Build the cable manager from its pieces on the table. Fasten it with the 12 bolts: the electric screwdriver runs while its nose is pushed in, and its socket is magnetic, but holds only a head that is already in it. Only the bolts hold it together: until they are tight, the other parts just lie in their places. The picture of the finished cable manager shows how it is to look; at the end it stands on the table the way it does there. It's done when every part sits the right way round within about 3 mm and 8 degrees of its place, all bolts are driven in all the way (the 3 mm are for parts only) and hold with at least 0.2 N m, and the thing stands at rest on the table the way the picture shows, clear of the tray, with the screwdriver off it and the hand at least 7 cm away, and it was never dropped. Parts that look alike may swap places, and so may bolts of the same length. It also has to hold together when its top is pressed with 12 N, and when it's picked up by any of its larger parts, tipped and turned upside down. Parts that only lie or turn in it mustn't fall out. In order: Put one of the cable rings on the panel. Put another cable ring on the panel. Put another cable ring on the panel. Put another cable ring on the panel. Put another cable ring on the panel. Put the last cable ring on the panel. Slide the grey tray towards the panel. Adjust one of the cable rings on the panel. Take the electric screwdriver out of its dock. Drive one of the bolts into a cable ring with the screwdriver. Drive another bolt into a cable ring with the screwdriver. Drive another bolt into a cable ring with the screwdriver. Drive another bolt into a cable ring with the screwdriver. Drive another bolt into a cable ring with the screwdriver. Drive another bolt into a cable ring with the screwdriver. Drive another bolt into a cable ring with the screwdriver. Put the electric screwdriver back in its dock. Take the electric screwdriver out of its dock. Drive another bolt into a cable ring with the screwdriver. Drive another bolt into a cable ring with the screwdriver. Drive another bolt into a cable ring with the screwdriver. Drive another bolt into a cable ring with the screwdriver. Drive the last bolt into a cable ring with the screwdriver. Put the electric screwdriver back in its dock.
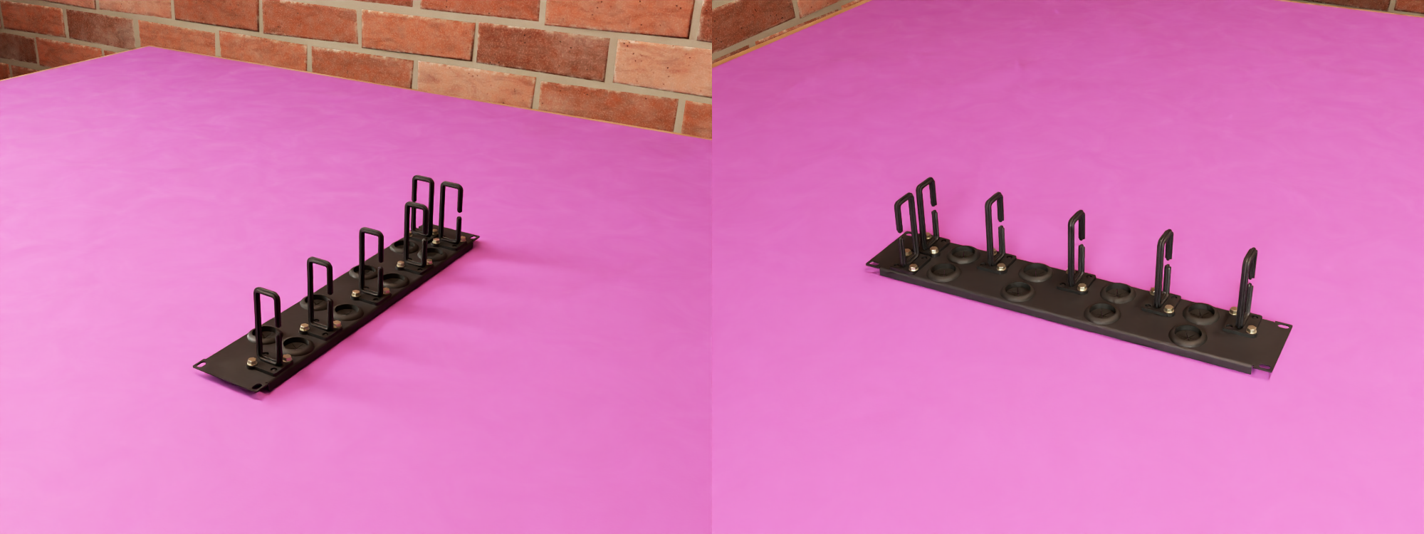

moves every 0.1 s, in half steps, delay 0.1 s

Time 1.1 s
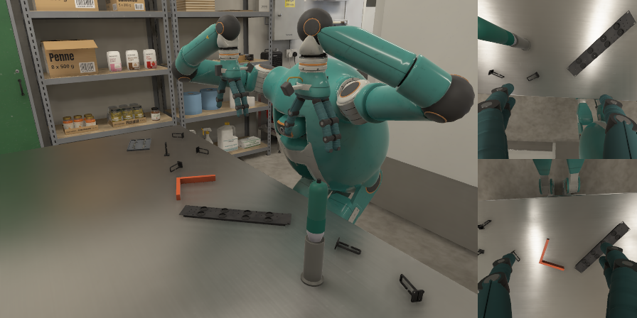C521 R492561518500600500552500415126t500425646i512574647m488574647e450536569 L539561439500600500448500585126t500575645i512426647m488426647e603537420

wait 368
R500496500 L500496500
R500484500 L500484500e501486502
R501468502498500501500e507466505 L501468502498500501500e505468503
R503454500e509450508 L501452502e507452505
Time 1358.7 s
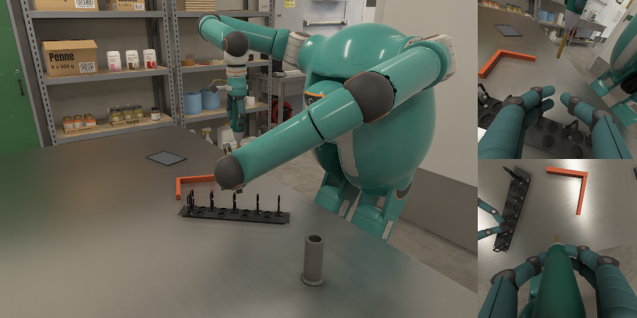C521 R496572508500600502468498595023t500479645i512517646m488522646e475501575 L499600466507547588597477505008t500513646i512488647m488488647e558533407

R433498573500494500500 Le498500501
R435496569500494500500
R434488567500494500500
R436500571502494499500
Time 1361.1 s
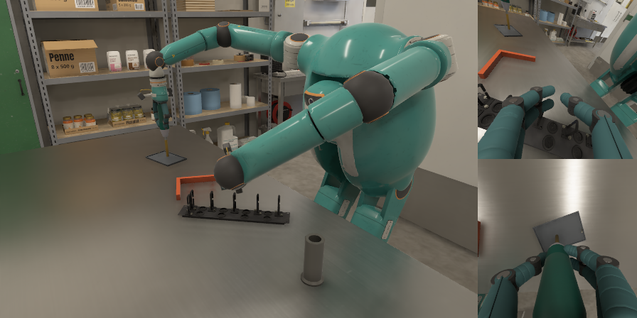C521 R425588575502600502448500585023t500479645i512517646m488521646e487509610 L499600466507547588597477505008t500513646i512488647m488488647e558533407

hold
hold
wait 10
R500498503
hold
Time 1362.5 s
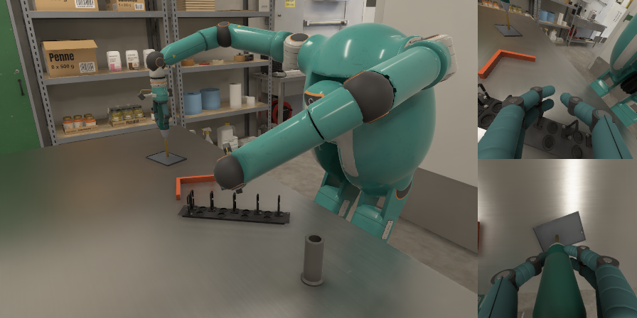C521 R425589575501600502448499585023t500479645i512517646m488521646e487509610 L499600466507547588597477505008t500513646i512488647m488488647e558533407

R498500504498500501500
R497502505
R496504508
R497506505
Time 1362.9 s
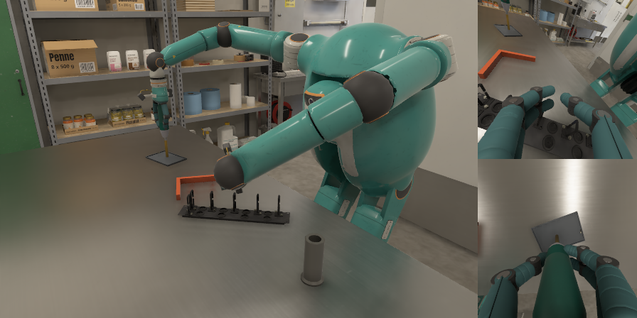C521 R425589576501600501448499585023t500479645i512517646m488521646e487509611 L499600466507547588597477505008t500513646i512488647m488488647e558533407

R497506503
R498506501500500503500
hold
R501500502500500500500
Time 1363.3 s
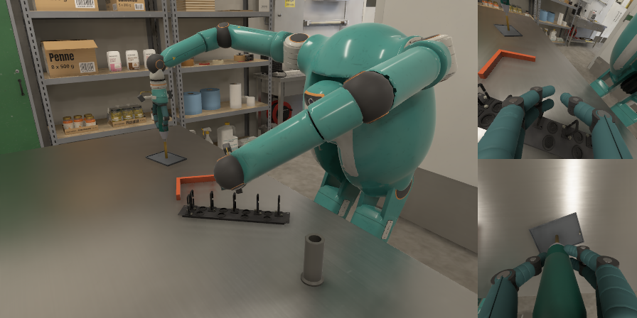C521 R424591577499600501448499585023t500479645i512517646m488521646e487510611 L499600466507547588597477505008t500513646i512488647m488488647e558533407

hold
hold
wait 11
R501500502
hold
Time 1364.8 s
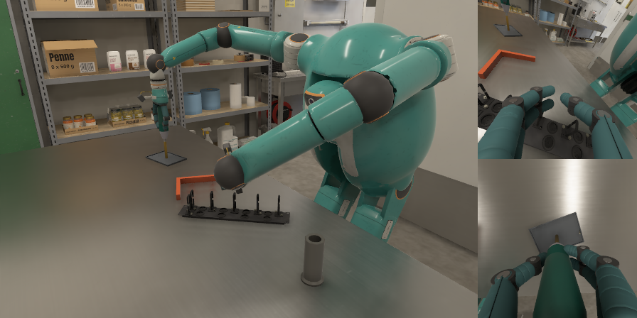C521 R424591577500600501448499585023t500479645i512517646m488521646e487510611 L499600466507547588597477505008t500513646i512488647m488488647e558533407

R500498500
hold
R500498500
hold
